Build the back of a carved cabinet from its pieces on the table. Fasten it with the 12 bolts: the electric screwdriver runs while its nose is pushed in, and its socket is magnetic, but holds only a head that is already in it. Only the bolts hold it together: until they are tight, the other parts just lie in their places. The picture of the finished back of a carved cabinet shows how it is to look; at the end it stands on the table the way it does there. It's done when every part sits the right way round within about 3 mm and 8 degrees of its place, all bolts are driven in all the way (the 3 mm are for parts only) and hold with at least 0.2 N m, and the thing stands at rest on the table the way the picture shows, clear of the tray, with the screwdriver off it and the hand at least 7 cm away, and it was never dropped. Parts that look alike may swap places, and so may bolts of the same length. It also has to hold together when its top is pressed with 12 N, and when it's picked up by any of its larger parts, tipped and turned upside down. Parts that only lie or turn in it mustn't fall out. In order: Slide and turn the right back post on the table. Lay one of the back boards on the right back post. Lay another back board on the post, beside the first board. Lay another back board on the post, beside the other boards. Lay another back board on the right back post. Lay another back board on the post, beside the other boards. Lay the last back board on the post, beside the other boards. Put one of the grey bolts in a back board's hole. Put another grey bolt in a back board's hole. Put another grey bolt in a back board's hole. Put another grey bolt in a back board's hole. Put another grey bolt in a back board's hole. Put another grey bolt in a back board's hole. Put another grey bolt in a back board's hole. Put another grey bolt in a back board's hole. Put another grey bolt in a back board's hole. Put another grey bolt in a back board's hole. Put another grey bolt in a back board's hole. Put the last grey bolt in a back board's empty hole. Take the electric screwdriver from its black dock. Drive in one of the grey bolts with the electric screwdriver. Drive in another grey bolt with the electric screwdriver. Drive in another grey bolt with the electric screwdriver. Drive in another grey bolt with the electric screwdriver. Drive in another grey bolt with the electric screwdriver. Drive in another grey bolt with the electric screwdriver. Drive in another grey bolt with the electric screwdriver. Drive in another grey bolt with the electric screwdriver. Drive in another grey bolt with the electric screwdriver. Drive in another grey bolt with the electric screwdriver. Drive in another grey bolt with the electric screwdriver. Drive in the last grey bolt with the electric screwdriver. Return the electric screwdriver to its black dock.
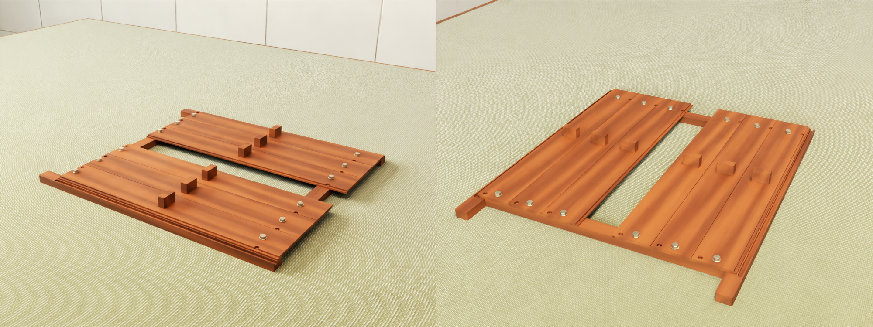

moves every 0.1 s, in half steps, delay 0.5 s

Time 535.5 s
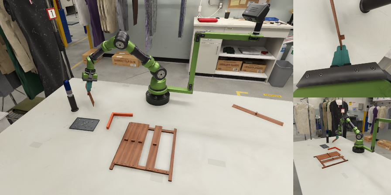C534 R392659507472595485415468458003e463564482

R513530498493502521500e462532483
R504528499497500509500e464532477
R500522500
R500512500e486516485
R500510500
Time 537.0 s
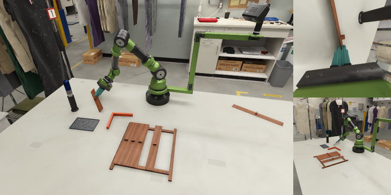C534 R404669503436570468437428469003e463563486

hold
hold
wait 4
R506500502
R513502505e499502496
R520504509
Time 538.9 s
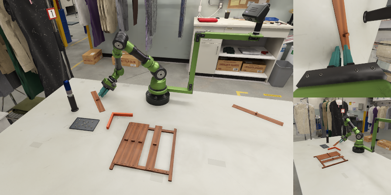C534 R411670507436570468438428469013e461565484

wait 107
R506498502e504500489
R506478502501500496500e516490478
R500462494504486493500e528480480
R494460487510462484500
R491468484517440476505
R490478486524430474500
R493486483529428476513
R495492479532428479500e489516477
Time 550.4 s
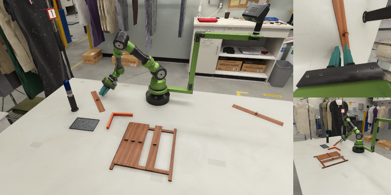C534 R412667507437571468437430468014e462564482

R495496479533428484503
R494500481534426488500
R494500481536428493500
R492500480537428498500
R491500482534434501500
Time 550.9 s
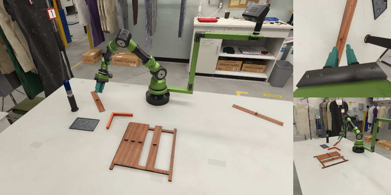C534 R409660503475588459456452424027e466561482

R493502485528442505500e515504463
R494502485521454507500
R497504490515468505500
R498502493509482503500
R499502496504492501500
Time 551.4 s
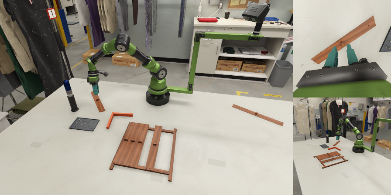C534 R407660498502599484514484402030e465565474

R500500500
hold
hold
hold
hold
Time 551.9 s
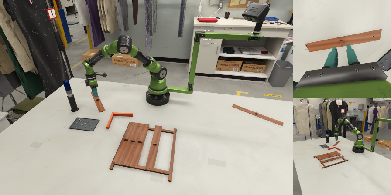C534 R406661495500600500544500410030e468565467

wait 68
R500502500
R504512501
R508526503
R507534504
R503534503499502502500
R502530501
R502524501500500500500
R502518501
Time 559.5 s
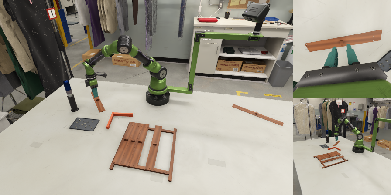C534 R407662495500600500544500410030e468565467

R500514500
R500508500
hold
hold
R500500500500500500470
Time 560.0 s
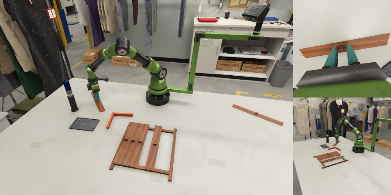C534 R408670496500600500544500410030e465568467

hold
hold
hold
hold
hold
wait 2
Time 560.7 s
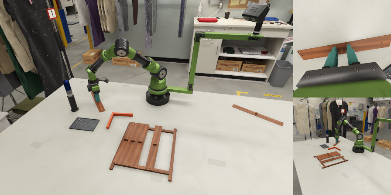C534 R408672496500600500544500410030e464569467

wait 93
R501492498
R501474498
R506456487500496500500
R517444468500486500500
R533450446500476500500
R549468426500466500500e565462484
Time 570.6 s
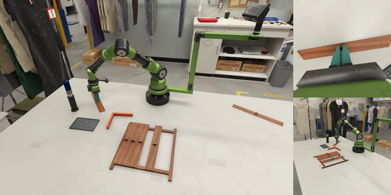C534 R408672496500600500544500410007e464569467

R560486417500458500500
R565496417501454498500
R568500418501452498500
R572498421498452499500
R573498424498450499500
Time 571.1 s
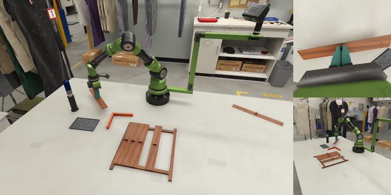C534 R413660487499600500555500416007e474562466

R575498424500448500500
R575500422500446500500
R575498422499444497500e542486506
R575498422499442497500
R578500421498442499500
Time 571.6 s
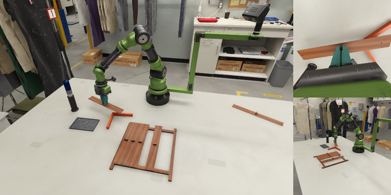C534 R431659465499600499585500447007e490553465

R578502421498442499500
R577504423500440500500
R577502423500442500500
R577498425501442498500
R575498424499444497500
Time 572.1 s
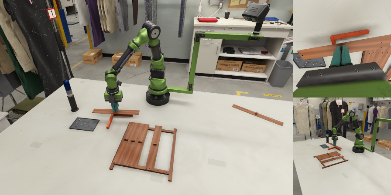C534 R451659445500600499600500496007e503548468

R575500424498446499500
R577500425498448499500
R583500425500450500500
R584502427501452498500e527516469
R583500431499452497500
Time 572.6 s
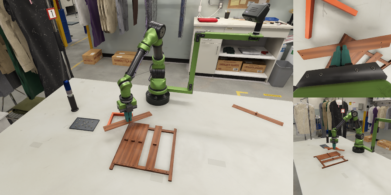C534 R472659424501600499587500549007e509548467

R580498432498456499500
R579500436498458499500
R574506445500464500500
R566512457500470500500
R546520469498480499500
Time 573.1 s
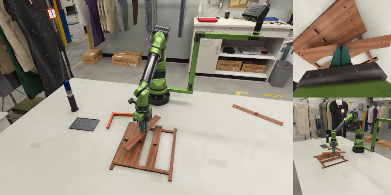C534 R493659404502600500556499583007e515551460

R526526486499490497500
R508524494
R501514498500500500500
R500504500
hold
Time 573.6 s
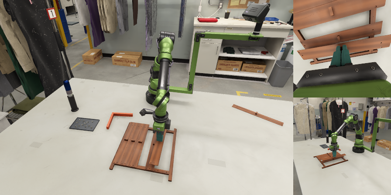C534 R513661390502600500525500597007e521556452

hold
hold
hold
hold
hold
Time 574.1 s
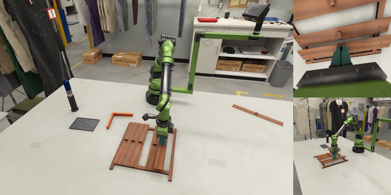C534 R515665389502600500522500597007e521559449

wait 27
R500502500
R497514501499500502500
R495524502
R496522501499500502500
R498516499
R500510500
R500506500
hold
hold
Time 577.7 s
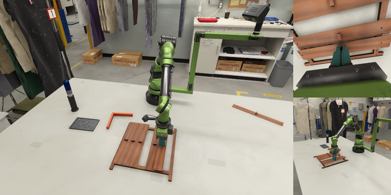C534 R514668389501600499523500597007e522560448

hold
hold
Re487498502
hold
hold
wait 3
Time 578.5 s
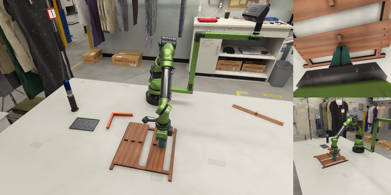C534 R514670389501600499522500597007e522561447

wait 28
R500502500500500500517
hold
hold
hold
R500500500
hold
hold
hold
hold
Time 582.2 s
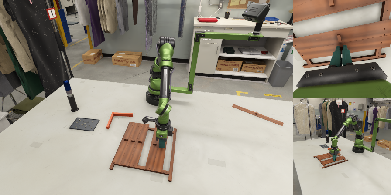C534 R514670389501600499522500597017e520560447

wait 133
R500490500
R502472501
R516454503499506502500
R540446507501518503500
R569456513502530505500
R591476519504540508500
R605494526505546510500
R609502527505550510500
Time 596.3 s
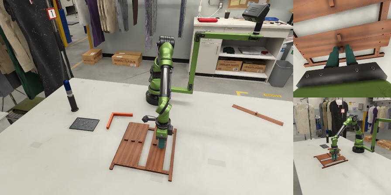C534 R514667389501600499523501597024e520559448

R610504530506552508505
R612502530506550506500
R613502528509550505504
R614500526509550505500
R613498528509550505500e533524490
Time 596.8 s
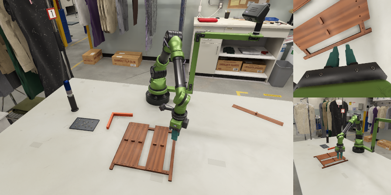C534 R533658393495600502549501587024e531556455

R610498531509548503500e517522482
R606498530509548503500e517524482
R609498533508546503500e523528483
R610500536508544501505e524530485
R608502537509542499500e523532483
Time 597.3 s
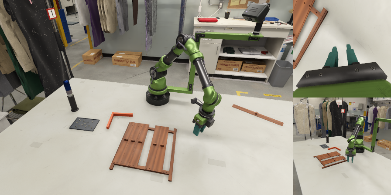C534 R563659401492599512583500556029e546561457

R607500539509542499500e524534485
R606498541509540499500e524534487
R607498545507538498497e522534486
R605500547507538498500e520534486
R604502548507538498500e523538489
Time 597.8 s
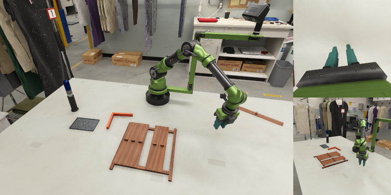C534 R592658409496597522599500516028e552568452

R603504550508536496500e526540492
R603504552506534496500e529542495
R602500554506534496500e534544501
R601498558506532496500e537544509
R597498561504532495500e537544515
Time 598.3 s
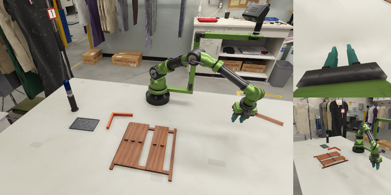C534 R621658421506595529598500480030e559577449

R589500560504528495500e536542519
R575500551503524497500e535542521
R558502539501518496500e528540516
R543502528501512496500e517536506
R526500517501508498500
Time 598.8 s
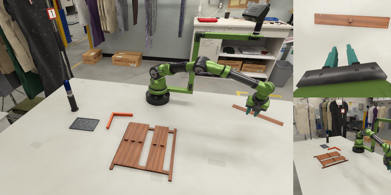C534 R648658435518593532587500450030e568589448

Re503512499
hold
R501500498
hold
hold
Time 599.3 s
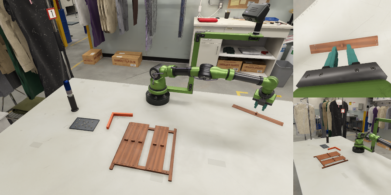C534 R666658448527592530575500434030e576601453

hold
hold
hold
hold
hold
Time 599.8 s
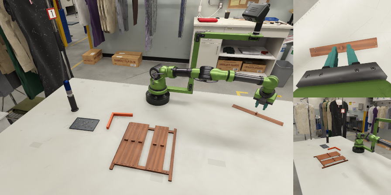C534 R667658449527591530574500433030e577602453

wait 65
R499508502
R496522505
R496536505501502498500
R496538505
R498534506
R499528502
R500524500
R500518500
R500512500
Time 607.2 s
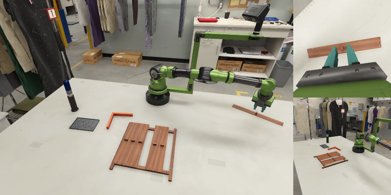C534 R666664449528591530574499432030e575603451

hold
hold
R500500500500500500470
hold
hold
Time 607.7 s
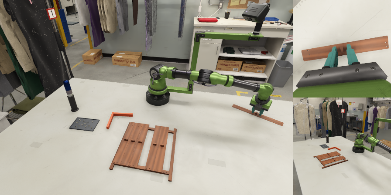C534 R666670450528591530574499432030e575605450

hold
hold
hold
hold
hold
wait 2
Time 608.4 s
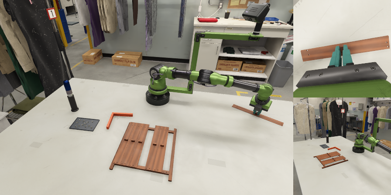C534 R666670450528591530574499432007e575606450

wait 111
R498496499
R498480499
R492462493500502500500
R472450478500506500500
R450450462500508500500
R431466449500512500500
R416488442500514500500e415460445
R410496437502516501500
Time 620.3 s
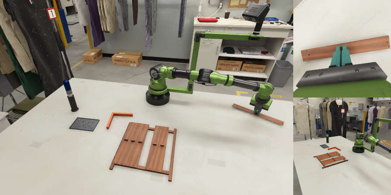C534 R666667450528591530574499432007e575605450

R409496439502516501500
R408496441501516503500
R405498444499518502500
R402500447500518500500e409472481
R398504452500518500500
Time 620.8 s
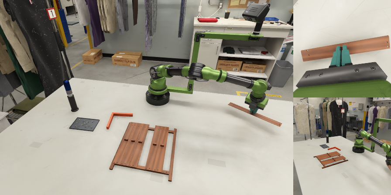C534 R649659437532591526566498425007e559592439

R397504454502518501500
R395502455502520501500
R394502457502520501500e413480506
R397504460500520500500
R399502461499520502500
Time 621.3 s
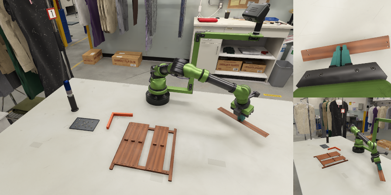C534 R624659422536591521553498415007e535583432

R399500461499522502500e425484521
R399500461502524501500
R399502463502524501500
R398502465500524500500
R395502466500524500500e433492534
